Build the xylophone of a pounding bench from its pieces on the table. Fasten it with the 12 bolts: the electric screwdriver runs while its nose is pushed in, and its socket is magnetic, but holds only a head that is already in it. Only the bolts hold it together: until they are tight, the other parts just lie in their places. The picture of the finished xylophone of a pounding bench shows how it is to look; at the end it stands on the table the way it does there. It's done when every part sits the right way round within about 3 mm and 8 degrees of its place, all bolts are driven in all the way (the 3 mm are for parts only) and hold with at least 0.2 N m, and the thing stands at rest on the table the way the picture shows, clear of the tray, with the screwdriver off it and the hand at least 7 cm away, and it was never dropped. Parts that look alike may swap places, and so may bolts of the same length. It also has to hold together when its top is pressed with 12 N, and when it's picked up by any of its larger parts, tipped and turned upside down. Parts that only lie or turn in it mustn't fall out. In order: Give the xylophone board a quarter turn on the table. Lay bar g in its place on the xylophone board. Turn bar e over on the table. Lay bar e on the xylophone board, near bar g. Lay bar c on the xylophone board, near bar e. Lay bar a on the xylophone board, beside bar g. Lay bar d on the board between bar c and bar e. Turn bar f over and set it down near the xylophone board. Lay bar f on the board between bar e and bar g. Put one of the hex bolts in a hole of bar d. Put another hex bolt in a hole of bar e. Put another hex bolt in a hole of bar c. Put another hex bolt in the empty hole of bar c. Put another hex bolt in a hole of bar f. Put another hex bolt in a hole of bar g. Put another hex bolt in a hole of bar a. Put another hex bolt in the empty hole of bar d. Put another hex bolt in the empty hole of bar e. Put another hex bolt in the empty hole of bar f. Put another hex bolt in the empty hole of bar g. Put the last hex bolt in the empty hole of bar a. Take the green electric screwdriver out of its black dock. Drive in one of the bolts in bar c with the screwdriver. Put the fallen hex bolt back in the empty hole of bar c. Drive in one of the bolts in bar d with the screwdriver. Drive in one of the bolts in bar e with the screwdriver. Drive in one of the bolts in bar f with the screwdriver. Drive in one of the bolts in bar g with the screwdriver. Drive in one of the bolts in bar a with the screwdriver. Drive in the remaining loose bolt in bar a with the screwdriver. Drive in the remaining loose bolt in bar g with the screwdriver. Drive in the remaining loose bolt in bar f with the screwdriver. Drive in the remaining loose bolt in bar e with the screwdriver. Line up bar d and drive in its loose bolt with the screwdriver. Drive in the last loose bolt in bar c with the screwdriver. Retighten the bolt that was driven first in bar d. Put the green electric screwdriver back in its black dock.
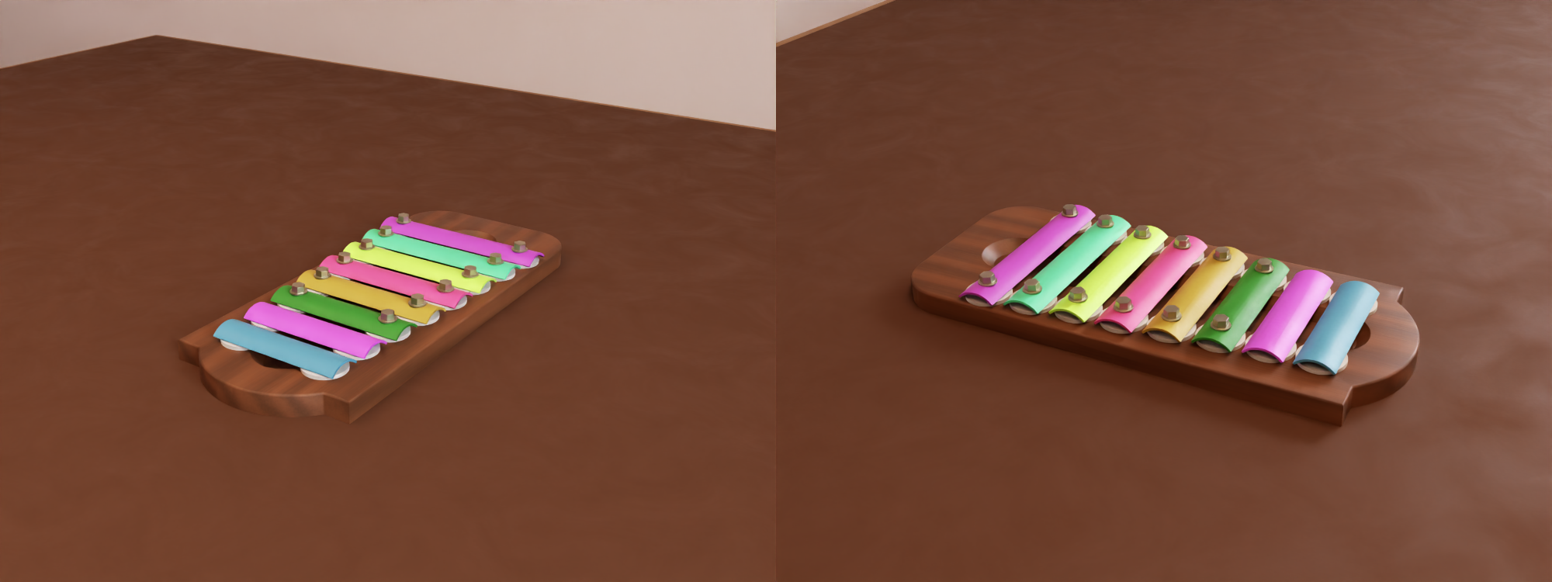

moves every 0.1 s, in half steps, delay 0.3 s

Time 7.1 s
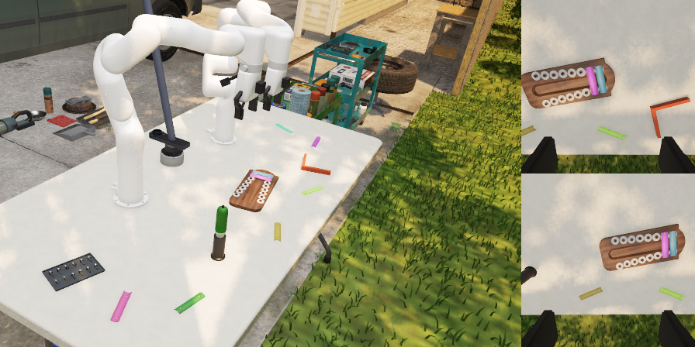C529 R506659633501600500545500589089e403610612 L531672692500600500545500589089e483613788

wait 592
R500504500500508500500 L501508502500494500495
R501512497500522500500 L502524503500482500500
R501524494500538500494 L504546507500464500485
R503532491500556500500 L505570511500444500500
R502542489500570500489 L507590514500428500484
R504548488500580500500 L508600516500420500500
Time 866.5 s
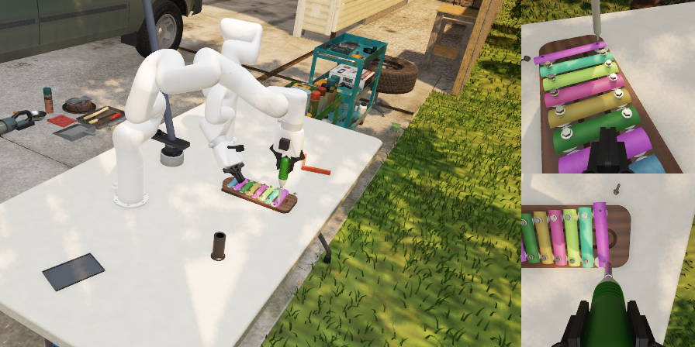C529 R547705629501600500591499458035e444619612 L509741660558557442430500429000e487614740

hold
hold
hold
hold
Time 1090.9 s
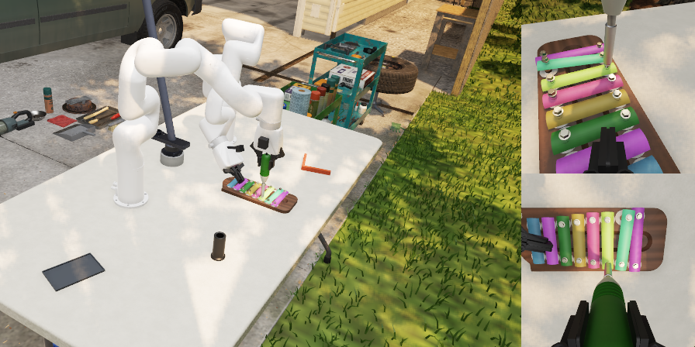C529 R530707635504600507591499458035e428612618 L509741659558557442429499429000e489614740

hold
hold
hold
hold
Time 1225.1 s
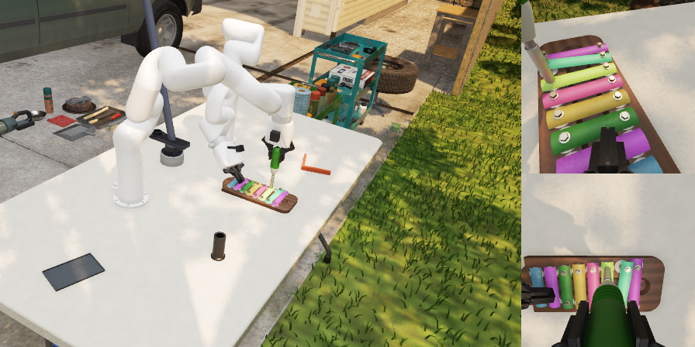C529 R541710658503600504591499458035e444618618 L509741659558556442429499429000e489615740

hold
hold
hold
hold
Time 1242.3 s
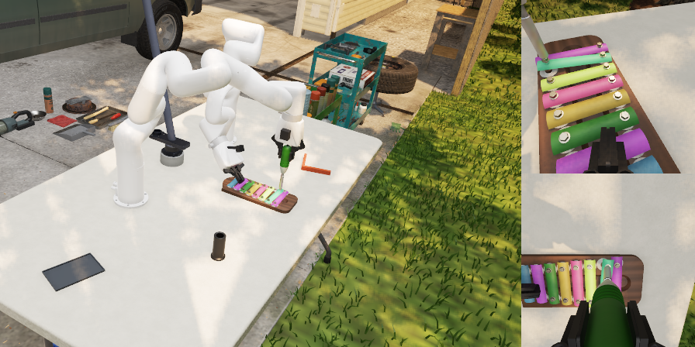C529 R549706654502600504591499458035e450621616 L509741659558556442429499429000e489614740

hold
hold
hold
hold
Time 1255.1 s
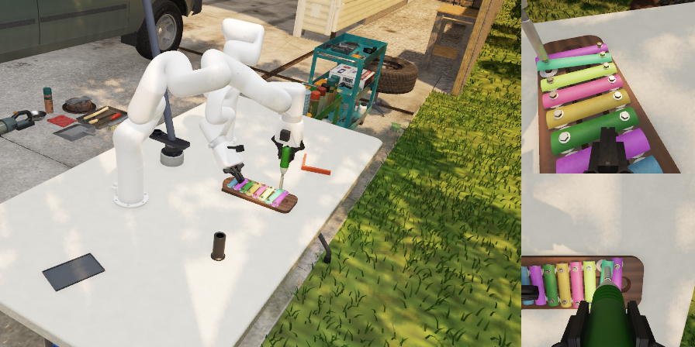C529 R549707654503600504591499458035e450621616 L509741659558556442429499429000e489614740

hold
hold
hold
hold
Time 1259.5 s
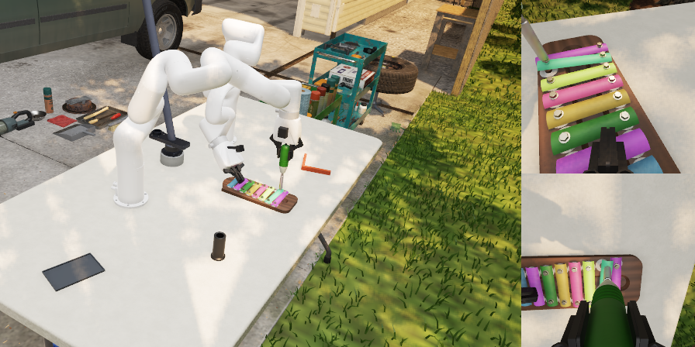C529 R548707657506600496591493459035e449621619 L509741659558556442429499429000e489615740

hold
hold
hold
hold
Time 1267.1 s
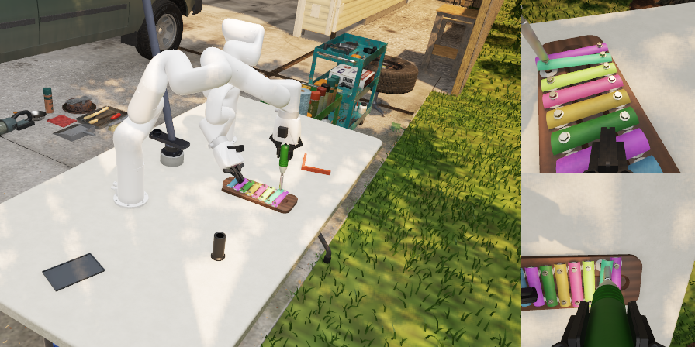C529 R548707657506600495591492459035e449621619 L509741659558556442429499429000e489615740

hold
hold
R502500499
hold
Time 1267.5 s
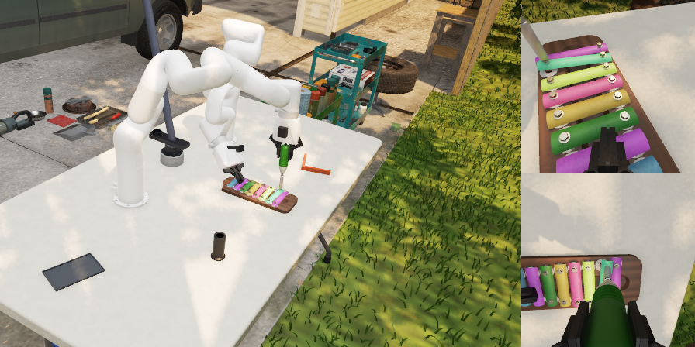C529 R548707657506600495591492459035e449621619 L509741659558556442429499429000e489615740

hold
R501500497
hold
hold
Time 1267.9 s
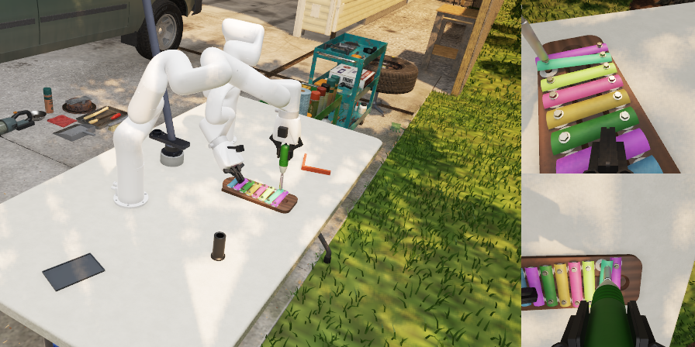C529 R548707657506600495591492459035e449621619 L509741659558556442429499429000e489615740

hold
hold
hold
hold
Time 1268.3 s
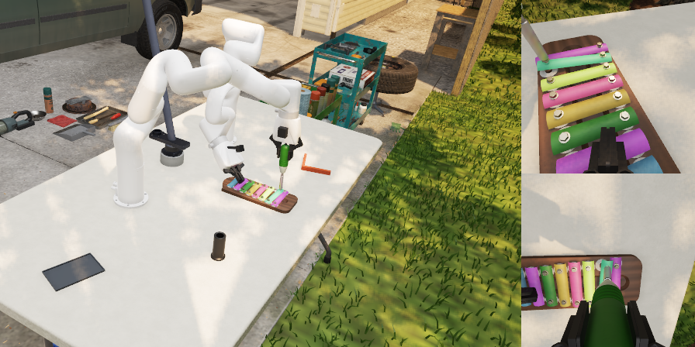C529 R548707657506600495591492459035e449621619 L509741659558556442429499429000e489615740

hold
hold
hold
hold
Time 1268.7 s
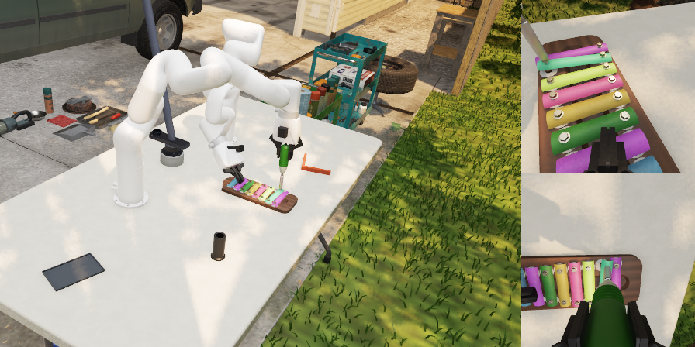C529 R548707657506600495591492459035e449621619 L509741659558556442429499429000e489614740

hold
hold
hold
hold
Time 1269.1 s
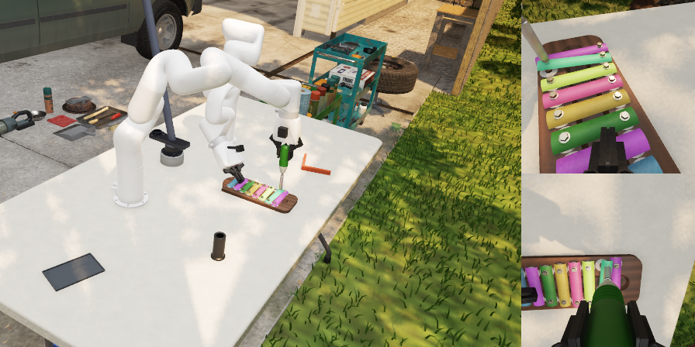C529 R548707657506600495591492459035e449621619 L509741659558556442429499429000e489614740

hold
hold
hold
hold
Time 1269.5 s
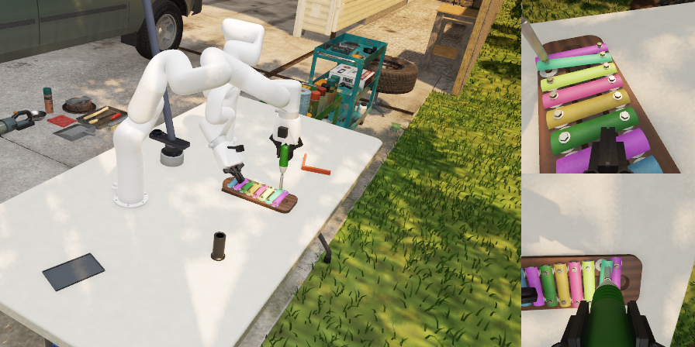C529 R548707657506600495591492459035e449621619 L509741659558556442429499429000e489614740

hold
hold
hold
hold
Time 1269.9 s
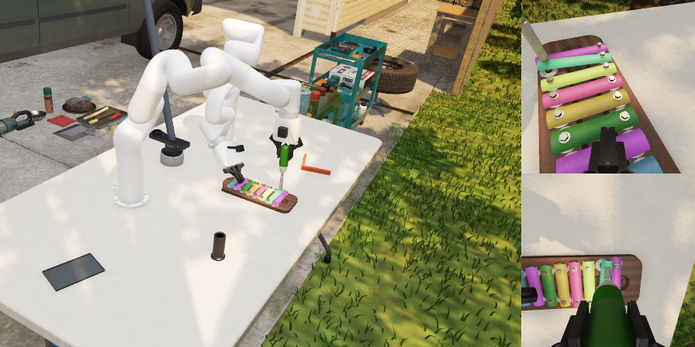C529 R548707657506600495591492459035e449621619 L509741659558556442429499429000e489615740

hold
hold
hold
hold
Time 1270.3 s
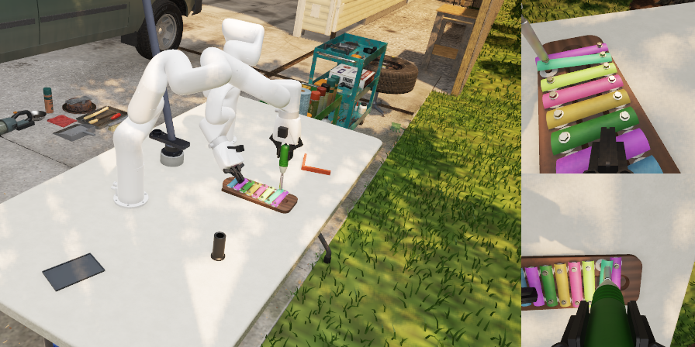C529 R548707657506600495591492459035e449621619 L509741659558556442429499429000e489615740

hold
hold
hold
hold
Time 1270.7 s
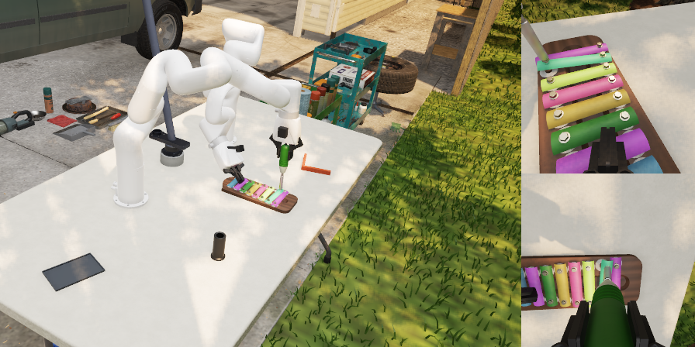C529 R548707657506600495591492459035e449621619 L509741659558556442429499429000e489615740

hold
hold
hold
hold
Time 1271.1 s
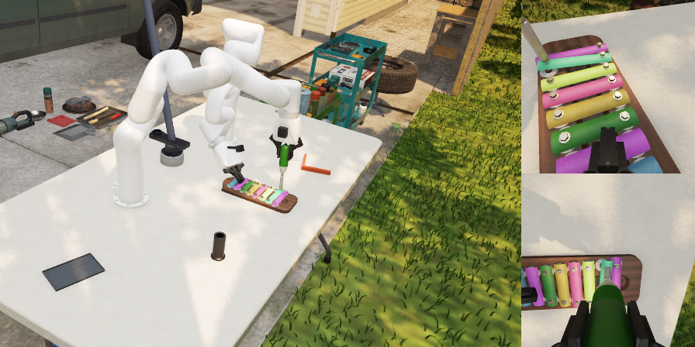C529 R548707657506600495591492459035e449621619 L509741659558556442429499429000e489615740

hold
hold
hold
hold
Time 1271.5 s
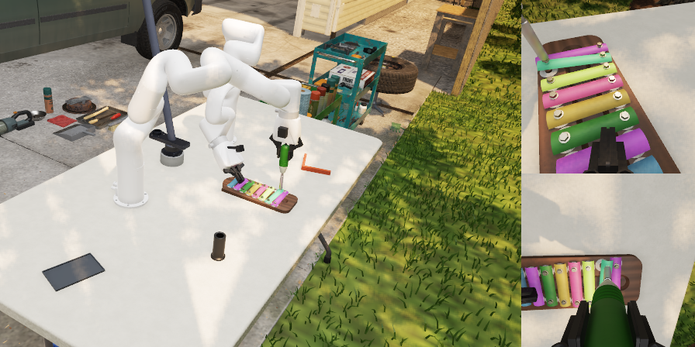C529 R548707657506600495591492459035e449621619 L509741659558556442429499429000e489615740

hold
hold
hold
hold
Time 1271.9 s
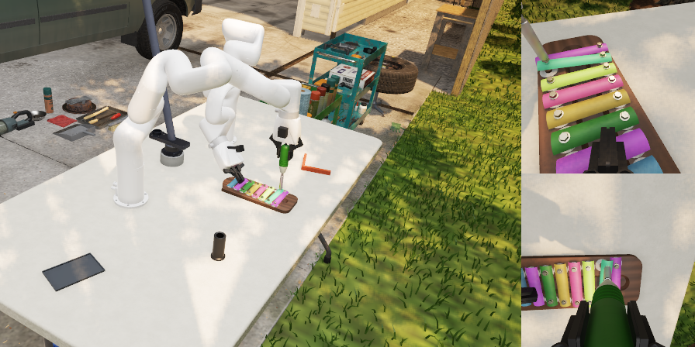C529 R548707657506600495591492459035e449621619 L509741659558556442429499429000e489615740

hold
hold
hold
hold
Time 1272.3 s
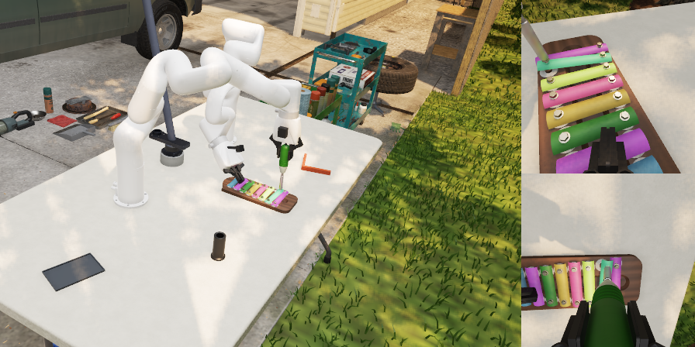C529 R548707657506600495591492459035e449621619 L509741659558556442429499429000e489615740

hold
hold
hold
hold
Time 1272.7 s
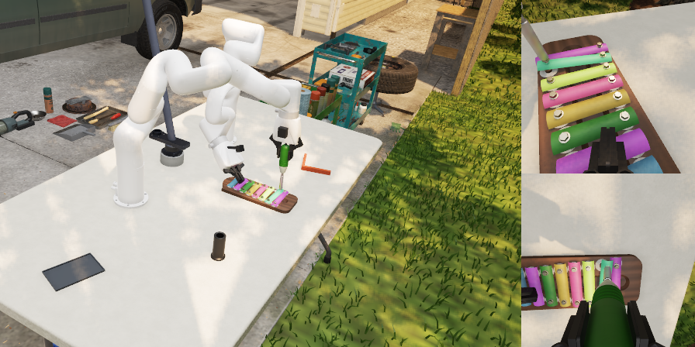C529 R548707657506600495591492459035e449621619 L509741659558556442429499429000e489615740

hold
hold
hold
hold
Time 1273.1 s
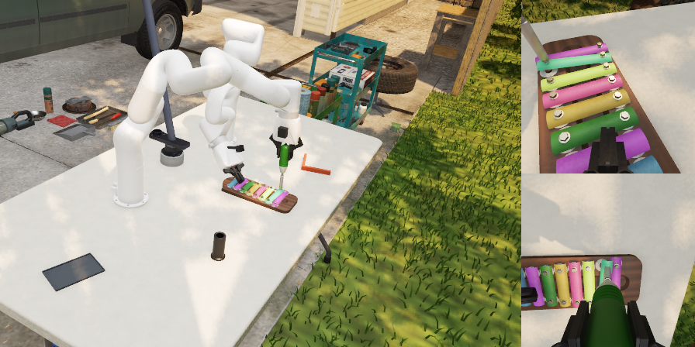C529 R548707657506600495591492459035e449621619 L509741659558556442429499429000e489615740

hold
hold
hold
hold
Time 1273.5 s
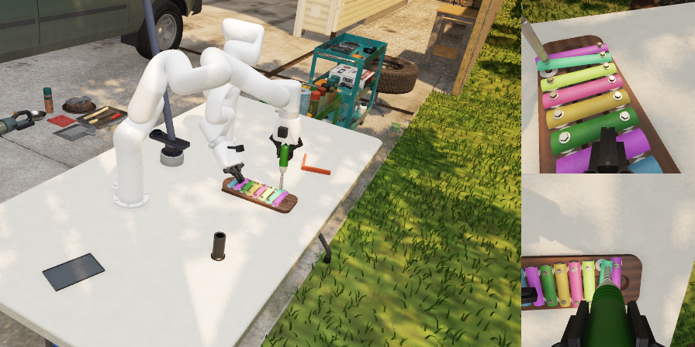C529 R548707657506600495591492459035e449621619 L509741659558556442429499429000e489615740

hold
hold
hold
hold
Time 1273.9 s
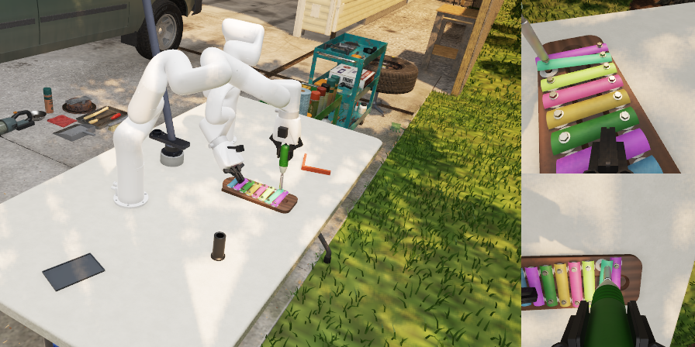C529 R548707657506600495591492459035e449621619 L509741659558556442429499429000e489615740

hold
hold
hold
hold
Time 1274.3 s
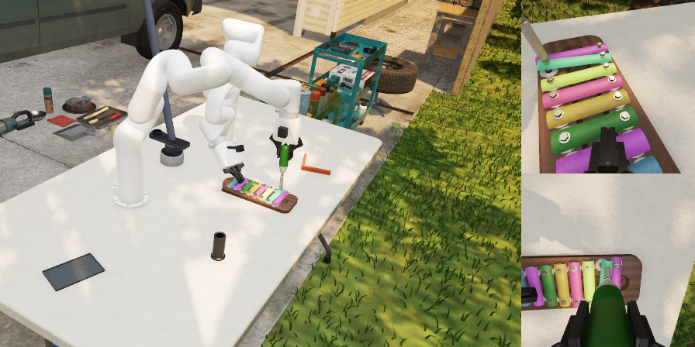C529 R548707657506600495591492459035e449621619 L509741659558556442429499429000e489615740

hold
hold
hold
hold
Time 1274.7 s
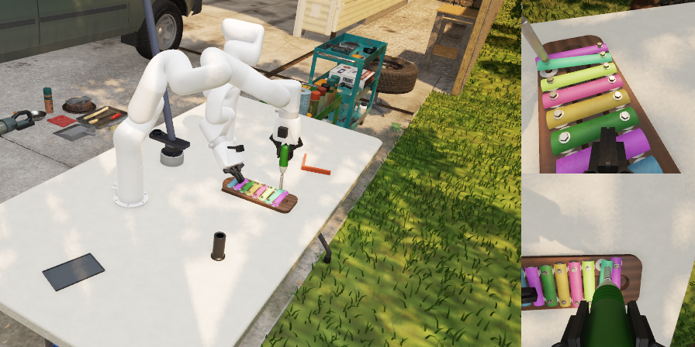C529 R548707657506600495591492459035e449621619 L509741659558556442429499429000e489615740

hold
hold
hold
hold
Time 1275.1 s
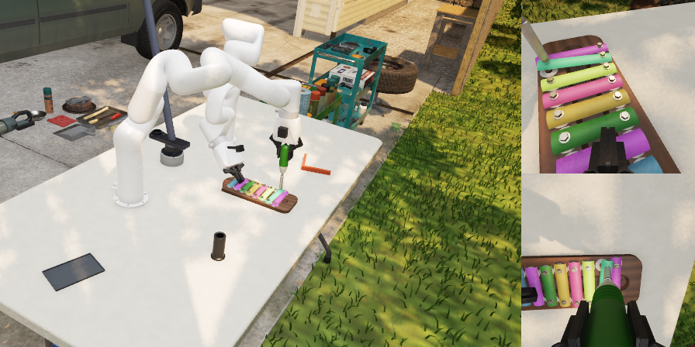C529 R548707657506600495591492459035e449621619 L509741659558556442429499429000e489615740

R501502494503500501500
R502502489506500501500
R503504486508500502500
R501508487510500501500
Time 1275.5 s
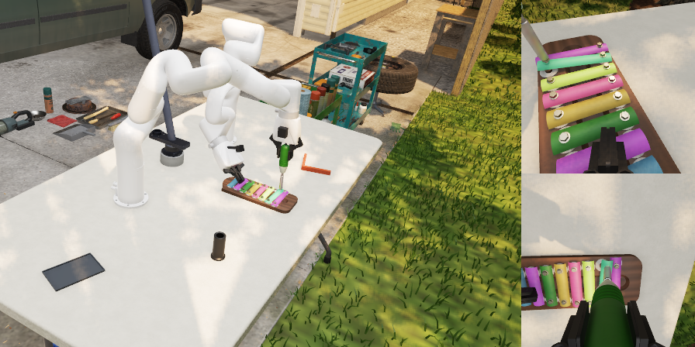C529 R548707657506600495591492459035e449621619 L509741659558556442429499429000e489615740

R501508487510500501500
R501508487508500502500
R502508492506500501500
hold
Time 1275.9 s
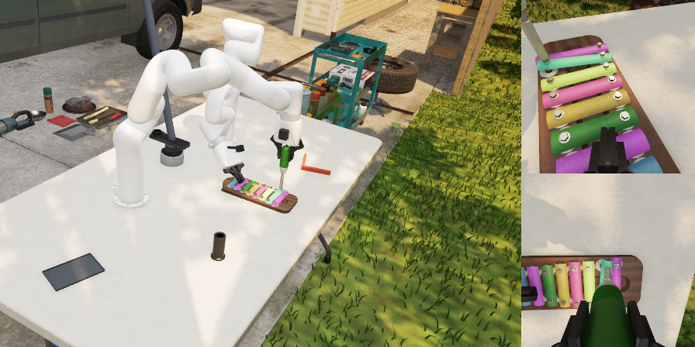C529 R549707655505600502591496458035e449621617 L509741659558556442429499429000e489615740

hold
hold
hold
hold
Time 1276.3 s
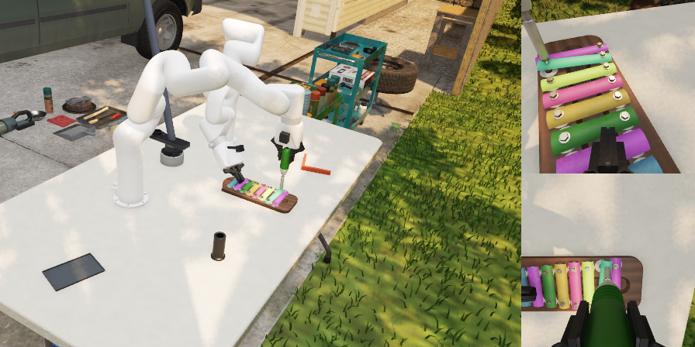C529 R549707653505600507591499458035e449621615 L509741659558556442429499429000e489615740

hold
hold
hold
hold
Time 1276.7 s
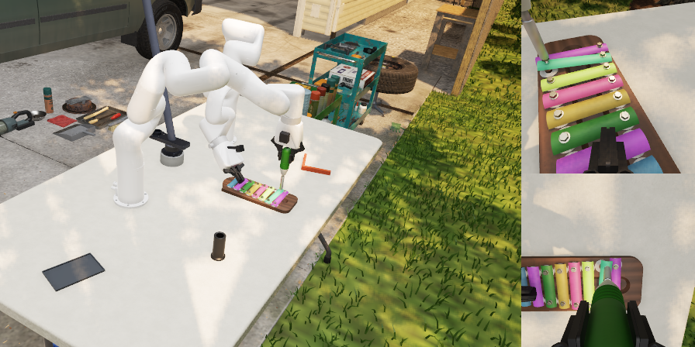C529 R549707653505600507591499458035e449621616 L509741659558556442429499429000e489615740

hold
hold
hold
hold
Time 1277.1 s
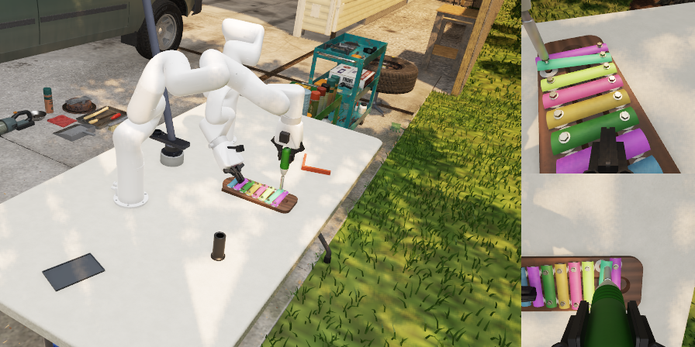C529 R549707653505600507591499458035e449621616 L509741659558556442429499429000e489615740

hold
hold
hold
hold
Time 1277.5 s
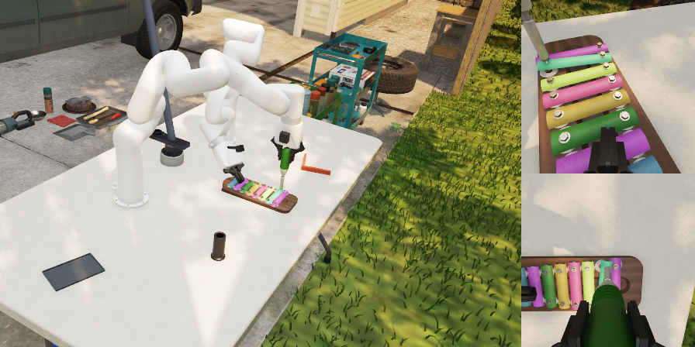C529 R549707653505600507591499458035e449621616 L509741659558556442429499429000e489615740

hold
hold
hold
hold
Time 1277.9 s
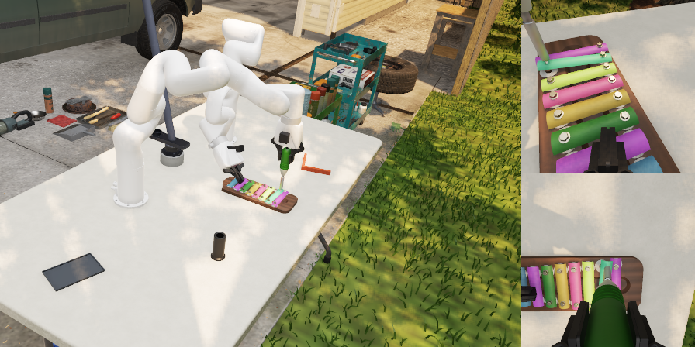C529 R549708653504600507591499458035e449621616 L509741659558556442429499429000e489615740

hold
hold
hold
hold
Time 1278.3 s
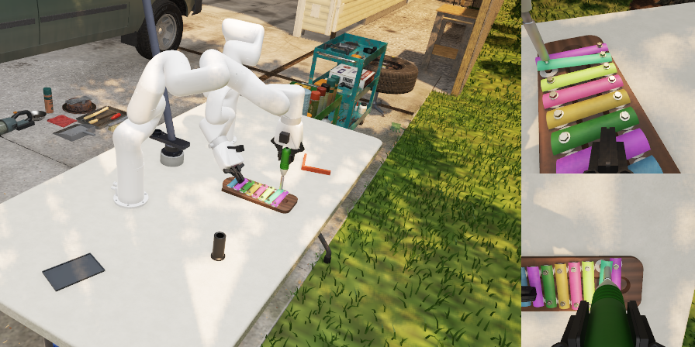C529 R549708653504600507591499458035e449621616 L509741659558556442429499429000e489615740

hold
hold
hold
hold
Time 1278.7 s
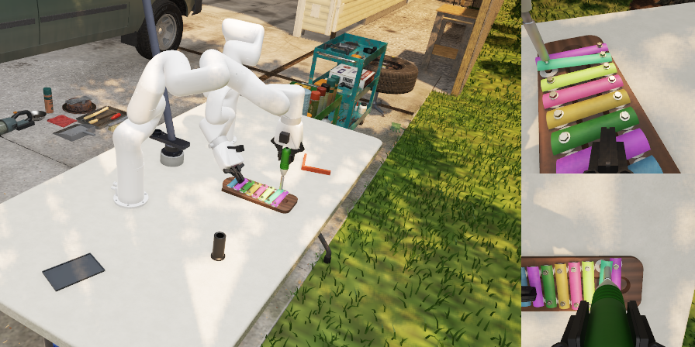C529 R549708653504600507591499458035e449621616 L509741659558556442429499429000e489615740

hold
hold
hold
hold
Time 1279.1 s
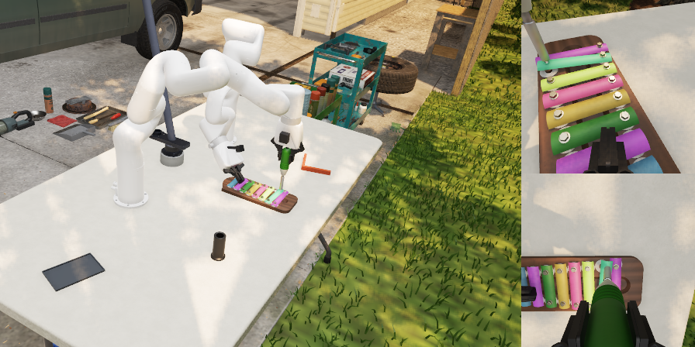C529 R549708653504600507591499458035e449621616 L509741659558556442429499429000e489615740

hold
hold
hold
hold
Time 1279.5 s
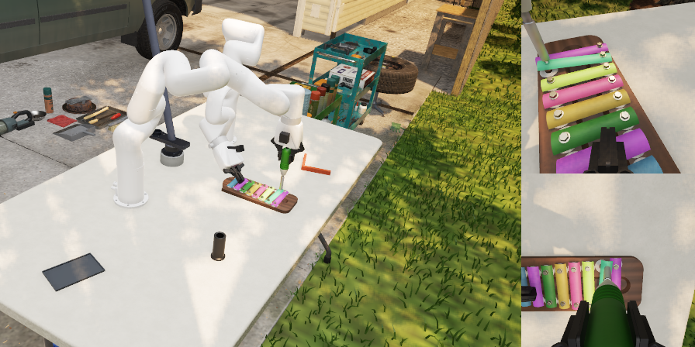C529 R549708653504600507591499458035e449621616 L509741659558556442429499429000e489615740

hold
R498504501
hold
hold
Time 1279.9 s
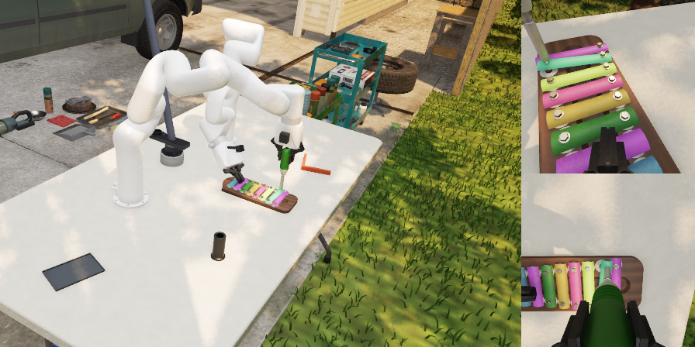C529 R549708653504600507591499458035e449621616 L509741659558556442429499429000e489615740

hold
hold
hold
hold
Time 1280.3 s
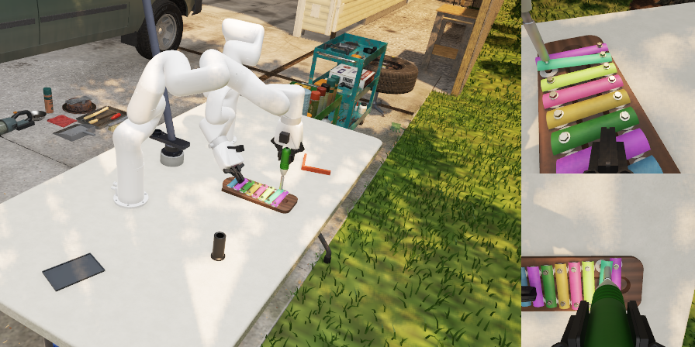C529 R549708653504600507591499458035e449621616 L509741659558556442429499429000e489615740

hold
hold
hold
hold
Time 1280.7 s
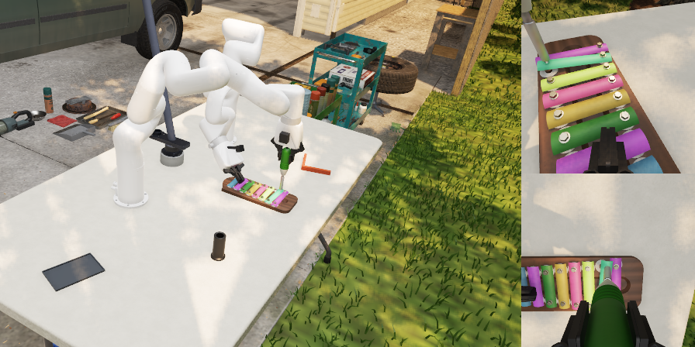C529 R549708653504600507591499458035e449621616 L509741659558556442429499429000e489615740

hold
hold
hold
hold
